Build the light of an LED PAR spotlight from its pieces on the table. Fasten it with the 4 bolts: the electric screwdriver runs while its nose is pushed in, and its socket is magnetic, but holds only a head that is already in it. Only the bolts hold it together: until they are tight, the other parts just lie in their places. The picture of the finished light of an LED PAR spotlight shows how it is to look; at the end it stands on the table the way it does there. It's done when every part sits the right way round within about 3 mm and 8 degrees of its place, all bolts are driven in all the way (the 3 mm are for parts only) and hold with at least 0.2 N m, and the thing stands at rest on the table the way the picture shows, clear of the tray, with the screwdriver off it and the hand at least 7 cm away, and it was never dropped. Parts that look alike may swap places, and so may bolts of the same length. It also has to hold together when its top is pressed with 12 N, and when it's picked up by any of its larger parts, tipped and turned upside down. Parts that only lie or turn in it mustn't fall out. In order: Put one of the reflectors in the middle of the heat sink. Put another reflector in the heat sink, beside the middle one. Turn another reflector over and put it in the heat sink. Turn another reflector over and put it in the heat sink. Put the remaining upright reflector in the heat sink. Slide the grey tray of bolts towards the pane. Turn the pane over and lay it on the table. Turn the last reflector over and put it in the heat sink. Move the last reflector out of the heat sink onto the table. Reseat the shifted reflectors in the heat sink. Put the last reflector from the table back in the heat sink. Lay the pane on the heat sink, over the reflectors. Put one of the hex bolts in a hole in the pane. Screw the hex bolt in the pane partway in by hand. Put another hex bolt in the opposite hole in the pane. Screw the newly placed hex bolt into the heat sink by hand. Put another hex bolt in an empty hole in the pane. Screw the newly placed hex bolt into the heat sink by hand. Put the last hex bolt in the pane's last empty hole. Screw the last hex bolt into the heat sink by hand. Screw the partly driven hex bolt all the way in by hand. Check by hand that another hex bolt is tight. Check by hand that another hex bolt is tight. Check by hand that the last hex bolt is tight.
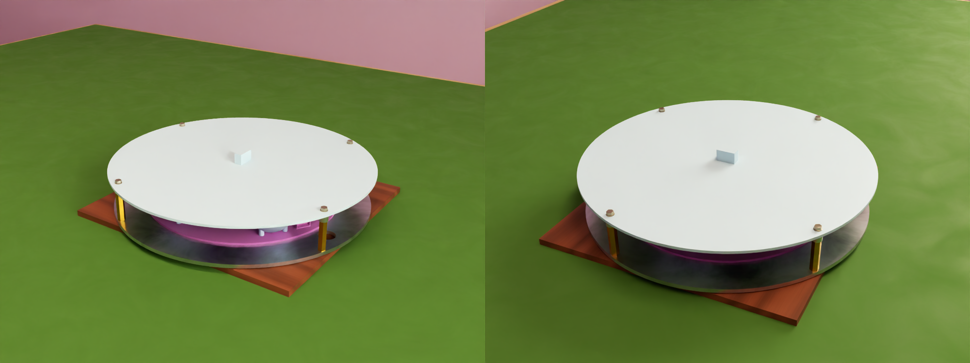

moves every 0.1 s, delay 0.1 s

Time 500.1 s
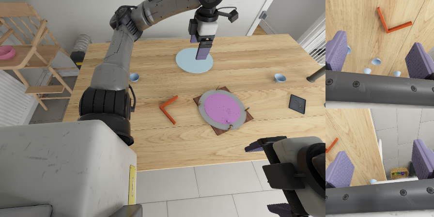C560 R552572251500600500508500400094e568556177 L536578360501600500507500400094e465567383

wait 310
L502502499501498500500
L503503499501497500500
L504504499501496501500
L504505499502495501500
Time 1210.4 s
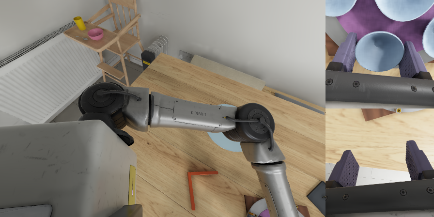C560 R579633162506598520597499476076e522583093 L592649208530595501472510405066e559582284

L499501498
L498501499
L497501500
L498501499500500500500
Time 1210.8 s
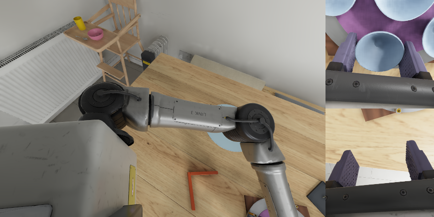C560 R580633162506598520597499476076e522583093 L591649208531595501472510405066e559582284

L499501498
L499501499
L498501500
L499501500499500501500
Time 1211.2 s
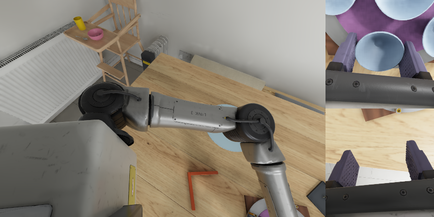C560 R580633162506598520597499476076e522583093 L591649208531595501472510405066e559582284

L500502499498500503500
L500502500497500505500
L501502500496500506500
L501502500496499506500
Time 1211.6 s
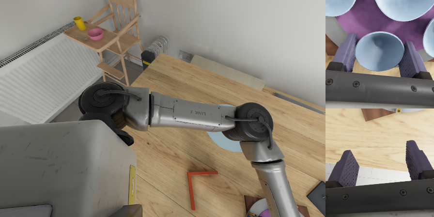C560 R580633162506598520597499476076e522583093 L592650208525597498471505404066e559583285

L501502500496498506500
L501502500496497506500
L501503500496498505500
L501503500497502503500
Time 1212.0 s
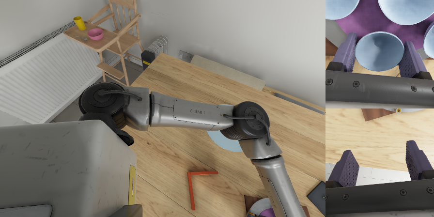C560 R580633162506598520597499476076e522583093 L592650208517598493474498403066e558585287

L501503499499506501500
L500503500500503500500
L500503500500497500500
L500503501499497500500
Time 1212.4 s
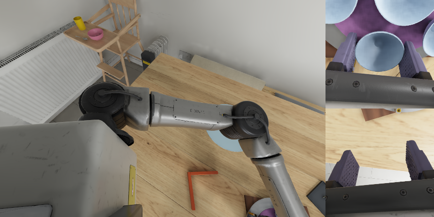C560 R580633162506598520597499476076e522583093 L592650208516598492472497404066e558585287

L500503501500501500500
hold
L500504501501501499500
hold
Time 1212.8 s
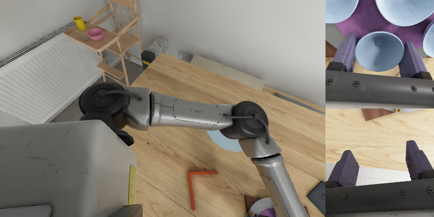C560 R579633162506598520597499476076e522583093 L592650208516598492471497404066e558585287

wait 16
L500503501
L500500500
L500497500500499499500
L500495500
L500493500
